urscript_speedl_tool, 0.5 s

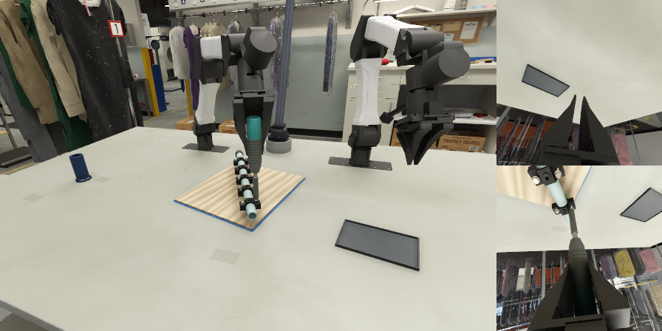R 4 205 545, 2 70 -71, 100 0 3, 31. L 365 253 564, -2 91 -42, 100 0 -6, 12. Camera 381, -2 41 91, 100 4 0

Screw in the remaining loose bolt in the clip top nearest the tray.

speedl(in_tool([-0.002, 0.001, 0.003, -0.01, -0.03, 0.01]), a=5) # right
rq_move(185) # right
speedl(in_tool([0.000, 0.000, 0.000, 0.00, 0.00, 0.00]), a=5) # left
rq_move(212) # left
